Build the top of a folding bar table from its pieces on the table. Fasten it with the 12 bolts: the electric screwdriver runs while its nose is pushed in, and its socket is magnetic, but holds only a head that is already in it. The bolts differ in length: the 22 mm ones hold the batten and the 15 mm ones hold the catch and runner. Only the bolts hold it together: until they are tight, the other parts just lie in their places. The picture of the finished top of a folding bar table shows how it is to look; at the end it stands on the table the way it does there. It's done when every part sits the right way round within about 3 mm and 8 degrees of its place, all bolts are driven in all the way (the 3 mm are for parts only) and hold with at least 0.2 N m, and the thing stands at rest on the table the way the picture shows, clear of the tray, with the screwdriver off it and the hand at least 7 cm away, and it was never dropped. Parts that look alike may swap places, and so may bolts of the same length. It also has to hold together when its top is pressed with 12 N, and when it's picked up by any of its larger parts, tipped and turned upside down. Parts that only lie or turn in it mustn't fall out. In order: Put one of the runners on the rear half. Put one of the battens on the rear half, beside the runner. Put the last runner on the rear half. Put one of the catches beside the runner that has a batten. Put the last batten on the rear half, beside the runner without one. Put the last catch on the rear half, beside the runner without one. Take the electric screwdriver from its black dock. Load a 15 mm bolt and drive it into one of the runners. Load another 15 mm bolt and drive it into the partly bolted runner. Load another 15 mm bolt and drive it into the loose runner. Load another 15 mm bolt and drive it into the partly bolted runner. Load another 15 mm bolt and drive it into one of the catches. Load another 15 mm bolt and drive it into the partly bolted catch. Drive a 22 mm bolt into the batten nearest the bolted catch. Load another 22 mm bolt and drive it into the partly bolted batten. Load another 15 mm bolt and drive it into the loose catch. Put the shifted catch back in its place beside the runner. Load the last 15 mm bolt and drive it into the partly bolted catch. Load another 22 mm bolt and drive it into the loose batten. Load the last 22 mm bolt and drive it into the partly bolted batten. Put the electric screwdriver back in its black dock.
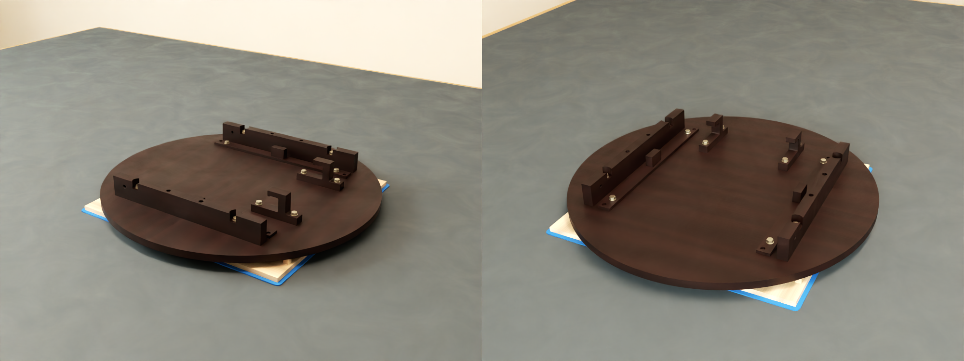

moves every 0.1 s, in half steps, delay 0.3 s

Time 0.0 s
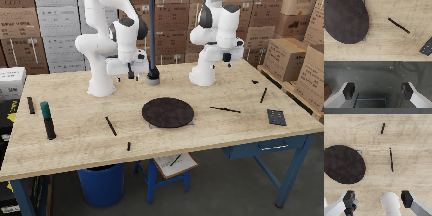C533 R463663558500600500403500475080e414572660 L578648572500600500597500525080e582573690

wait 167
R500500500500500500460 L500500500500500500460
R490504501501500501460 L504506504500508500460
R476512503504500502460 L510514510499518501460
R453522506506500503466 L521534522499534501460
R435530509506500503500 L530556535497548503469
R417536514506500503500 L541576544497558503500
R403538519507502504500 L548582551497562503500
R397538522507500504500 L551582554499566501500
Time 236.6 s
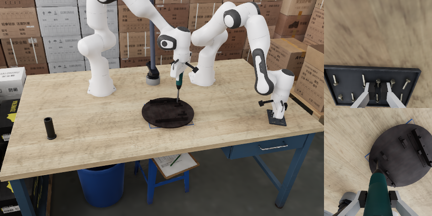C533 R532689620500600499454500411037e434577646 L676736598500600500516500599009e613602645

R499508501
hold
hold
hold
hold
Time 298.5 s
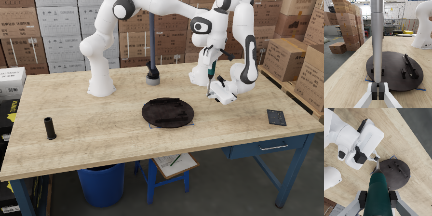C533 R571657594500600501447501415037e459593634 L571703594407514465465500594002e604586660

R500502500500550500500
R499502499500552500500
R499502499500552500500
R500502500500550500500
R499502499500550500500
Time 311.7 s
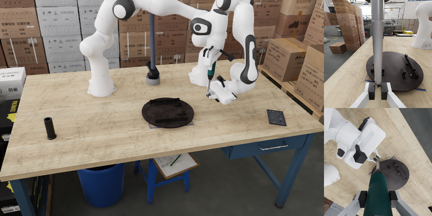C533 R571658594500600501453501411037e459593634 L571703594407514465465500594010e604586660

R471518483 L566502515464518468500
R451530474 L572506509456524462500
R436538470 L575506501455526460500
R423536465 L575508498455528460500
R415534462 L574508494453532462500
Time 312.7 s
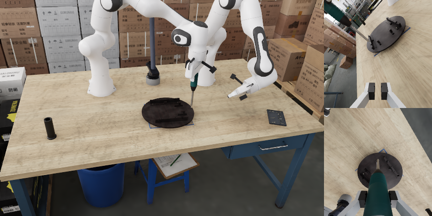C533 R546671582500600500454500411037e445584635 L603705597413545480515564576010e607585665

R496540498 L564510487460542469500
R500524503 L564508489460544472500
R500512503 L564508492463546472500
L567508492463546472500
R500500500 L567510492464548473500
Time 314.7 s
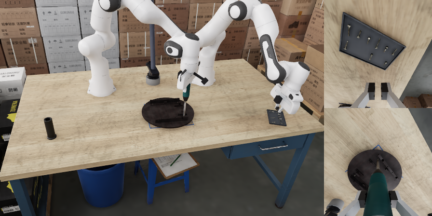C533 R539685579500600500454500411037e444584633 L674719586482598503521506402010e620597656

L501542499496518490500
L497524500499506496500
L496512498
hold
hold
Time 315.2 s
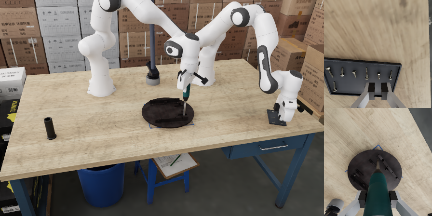C533 R539685579500600500454500411037e444584633 L680732585499600500488500401010e624604651

hold
hold
hold
hold
hold
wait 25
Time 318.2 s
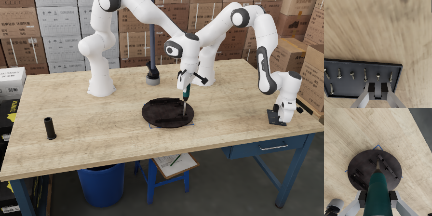C533 R539685579500600500454500411037e444584633 L680733585499600500488500401010e624604651

hold
hold
hold
hold
hold
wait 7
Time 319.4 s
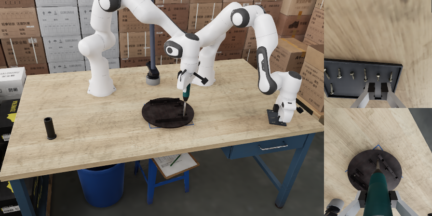C533 R539685579500600500454500411037e444584633 L680733585499600500488500401010e624604651

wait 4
R503500500 L501502499
R504500502 L501506499
R504502502 L500510500
R503502503 L499512501
R501504501 L500510503
L501508501
hold
R500500500 L499502499
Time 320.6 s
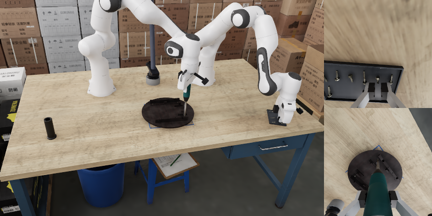C533 R539685580500600500454500411037e445584633 L680735585499600500488500401010e624605650

L499500499
R499502499
hold
R499504499
hold
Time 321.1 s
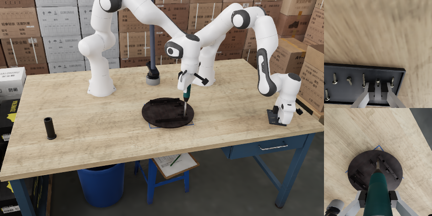C533 R540686580500600500454500411037e445584633 L680736585499600500488500401010e625606650

hold
hold
R500504500
hold
hold
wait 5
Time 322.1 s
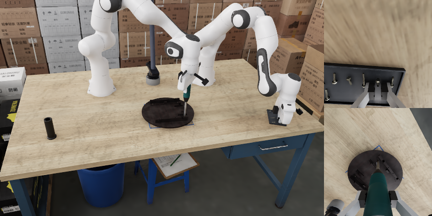C533 R540686580500600501454500411037e445584632 L680736585499600500488500401010e625606650

hold
hold
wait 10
L500500500499500499490
R497500500
R497498500
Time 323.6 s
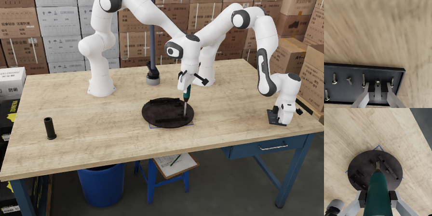C533 R540686580500600501454500411037e445584632 L680736585499600500488500401010e625606650

hold
hold
hold
hold
R500498500
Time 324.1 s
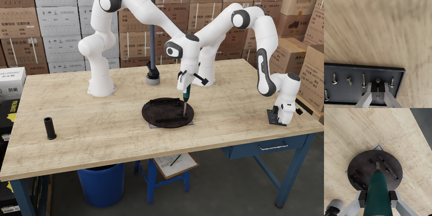C533 R539686580500600500454500411037e445584633 L680736585500600499488499401002e625606650

hold
hold
hold
R501500499
hold
R500502500
R500500500
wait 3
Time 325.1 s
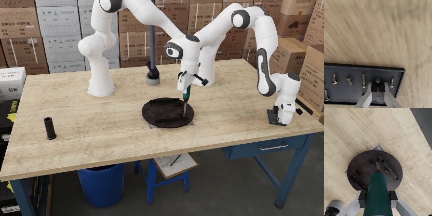C533 R539687579500600500454500411037e445584632 L680736585500600499488499401002e625606650

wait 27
L500494500
R500500500 L500480500501498501500
R501502501 L497462500503492506500
R500504500 L486444502505474514500
R500504500 L472432505509456524500
R500502500 L453430508513446529500
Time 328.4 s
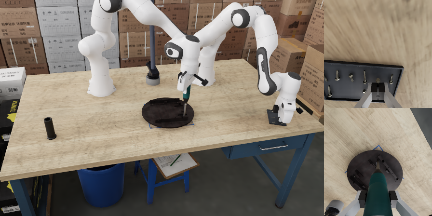C533 R539687579500600500454500411037e445584632 L680733585499600500489500401002e624605650

L442440511517442530500
R500500500 L430450510519442529500
R500502500 L426460509520442530500
L423468506522442529500
L425476507525442529500
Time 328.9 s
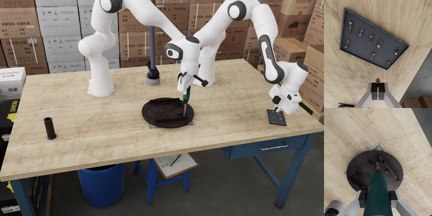C533 R539688580500600500454500411037e446585632 L669718587477597505531512406002e619596656

L422480507526444528500
L422482507527444526500
L419488507530444526500
L422490507532444525500
L422490507535446525500
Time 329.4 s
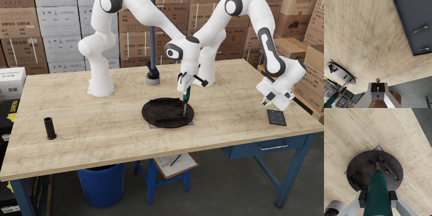C533 R539688580500600500454500411037e446585632 L652711589454589505565538434002e615591659

L423488506535448525500
L423490506536448527500
L425492507539450527500
L428492508539452527500
L428492508539452527500
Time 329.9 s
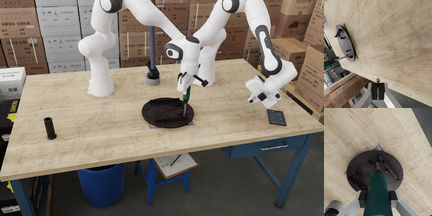C533 R539688580500600500454500411037e446585632 L630707590433574500574567492002e611588661

L428494508540454528500
L428494508543456528500
L428494508544458530500
L425494507544460530500
L426494506544462533500
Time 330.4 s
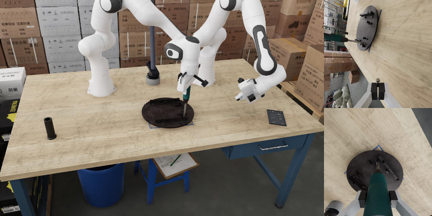C533 R539688580500600500454500411037e446585632 L610705592418557491547575547002e608586663

L426494506546464534500
L426496506546466534500
L426498506546468534500
L429498506545470537500
L432498506544472538500
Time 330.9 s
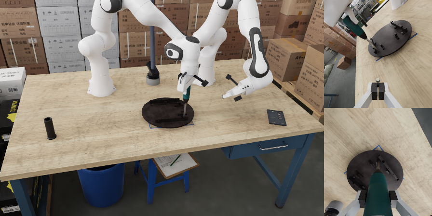C533 R539688580500600500454500411037e446585632 L591704594410538480503553585002e605585663

L443500504540478534500
L458500501532484528500
L476500501523488522500
L489500500516492515500
L497500500
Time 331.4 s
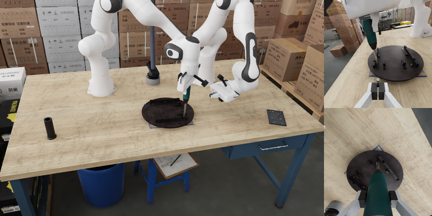C533 R539688580500600500454500411037e446585632 L574703595407520469470512595002e603585661

hold
hold
hold
hold
hold
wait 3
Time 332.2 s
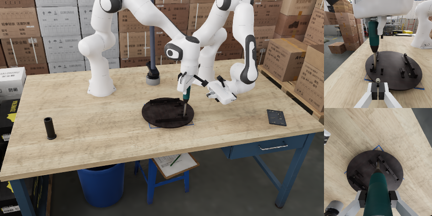C533 R539688580500600500454500411037e446585632 L571703595407515466465500594002e604586660

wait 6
R500504500
hold
R500506500
hold
R500506500
R501506501
R501508501
hold
R501506499
hold
R500506500
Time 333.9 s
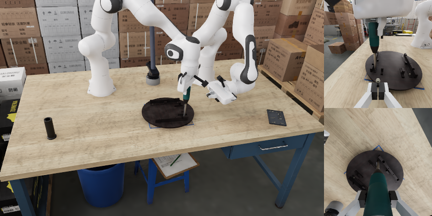C533 R539689580499600500454500411037e446585632 L571703595407515466465500594002e604586660

hold
hold
hold
R500506500
hold
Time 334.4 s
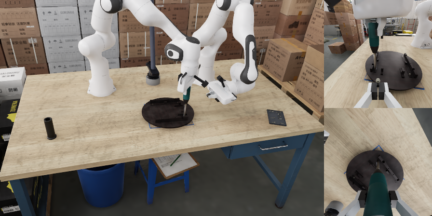C533 R539689580499600500454500411037e446585632 L571703595407515466465500594002e604586660

R499506499
hold
R500506500
hold
R500506500
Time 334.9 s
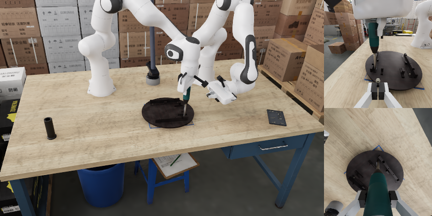C533 R539689579499600501454500411037e446585632 L571703595407515466465500594002e604586660

hold
hold
R500506500
hold
hold
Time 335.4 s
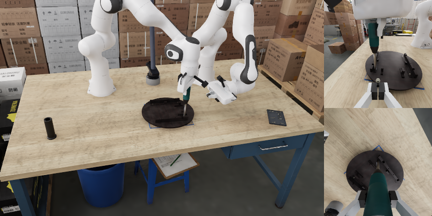C533 R539689579500600501454500411037e446585632 L571703595407515466465500594002e604586660

R500506500
R500508500
hold
hold
hold
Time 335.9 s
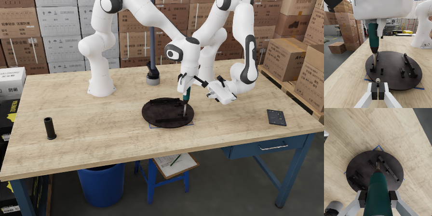C533 R539689580499600501454500411037e446585632 L571703595407515466465500594002e604586660

hold
hold
R500508500
hold
hold
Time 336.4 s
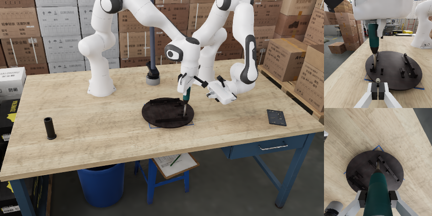C533 R539689580499600501454500411037e447585631 L571703595407515466465500594002e604586660

R500506503
hold
R499506501
hold
hold
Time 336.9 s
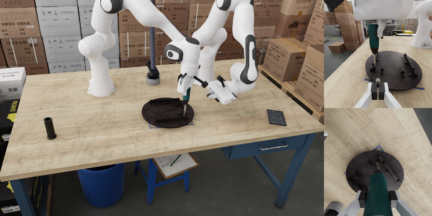C533 R539690580499600500454500411037e447585632 L571703595407515466465500594002e604586660

hold
R501506501
hold
R500508500
hold
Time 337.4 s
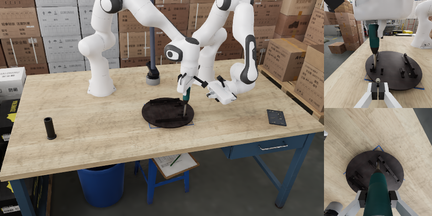C533 R539690580500600500454500411037e446585632 L571703595407515466465500594002e604586660

hold
hold
R500508500
hold
hold
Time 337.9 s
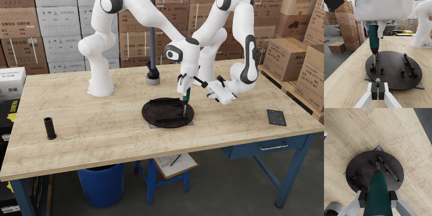C533 R539690580500600500454500411037e447585632 L571703595407515466465500594002e604586660

hold
hold
hold
hold
hold
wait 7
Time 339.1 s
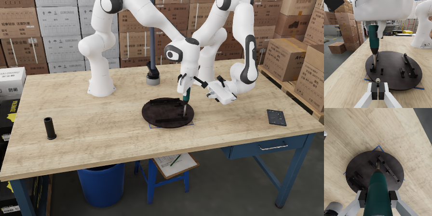C533 R539690580500600500454500411037e447585631 L571703595407515466465500594002e604586660

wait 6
R501496501
R501480501
R501460501
R503436503
R515420508500502500500
R532422517500504503500
R553426524
R566428529
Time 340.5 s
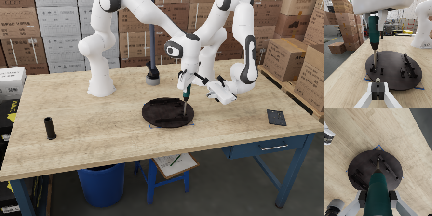C533 R540683580500600500454500411037e444584633 L571703595407515466465500594002e604586660

R571428532499500501500
R572428534
R570428533e537520507
R564426533501498499500
R557436532500498497500
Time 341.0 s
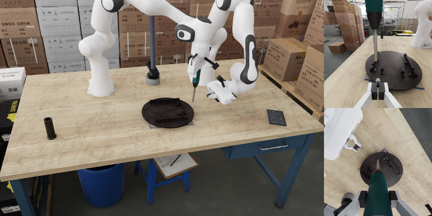C533 R553664586498600500452499412037e447585635 L571703595407515466465500594002e604586660

R549458526500498497500
R535488517
R520510509500498497500
R507520502
R503514500
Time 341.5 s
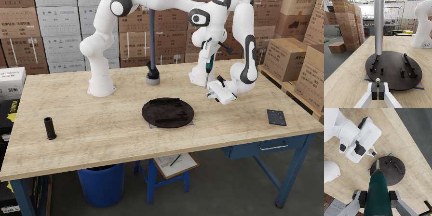C533 R569648594499600500453499411037e456590635 L571703595407515466465500594002e604586660

R503506497
R501500499
hold
hold
hold
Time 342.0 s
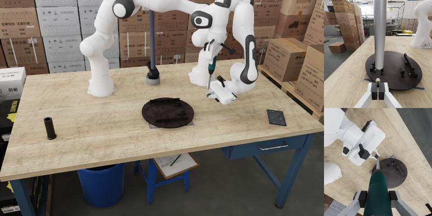C533 R571651596500600500454500411037e458592635 L571703595407515466465500594002e604586660

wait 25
R500500500
R500512500
R500522500
R501526499
R501522499
R501516499
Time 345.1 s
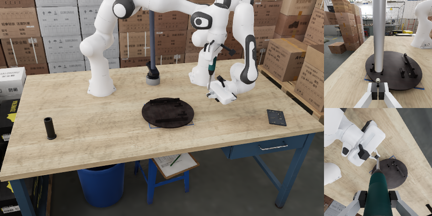C533 R571653595500600500454500411037e458592635 L571703595407515466465500594002e604586660

R500510500 L500498500
R499504499500502500500
R499502499500506500500
R497502500500514500500
R497502503500522500500
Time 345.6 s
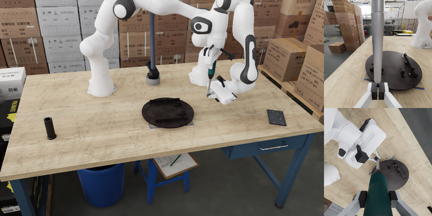C533 R572657595500600500454500411037e459593635 L571703595407515466465500594002e604586660

R500502503500532500500
R501502501500538500500
R501504499500546500500
R500504500500550500500
R500502500500550500500
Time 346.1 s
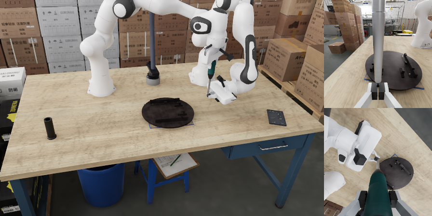C533 R571657595501600500437500422037e458592635 L571703595407515466465500594002e604586660

R500502500500550500500
R500502500500552500500
R500504500500552500500
R499502499501552499500
R499498499501550499500
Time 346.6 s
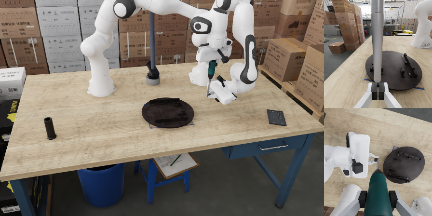C533 R571658595500600499409500458037e459592636 L571703595407515466465500594001e604586660

R501498501500550500500
R501498501500550500500
R500500500500552500500
R499500499501544499500
R500500500500516500500
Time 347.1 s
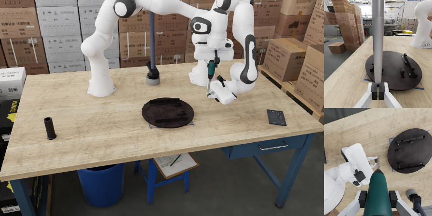C533 R571658595500600500400500500037e459592637 L571703595407515466465500594001e604586660

R501500501500492500500
R501500501500488500500
hold
R500500500500504500500
R501500501500508500500
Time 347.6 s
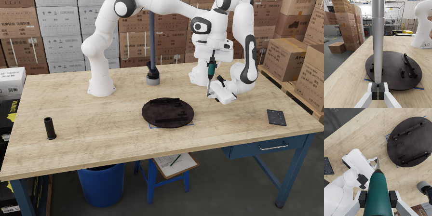C533 R571658595500600500403500524037e460592638 L571703595407515466465500594001e604586660

hold
hold
hold
hold
hold
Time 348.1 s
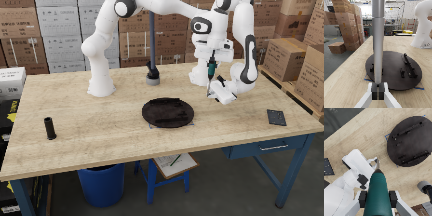C533 R572658595500600500404500527037e460593638 L571703595407515466465500594001e604586660

hold
hold
hold
hold
hold
hold
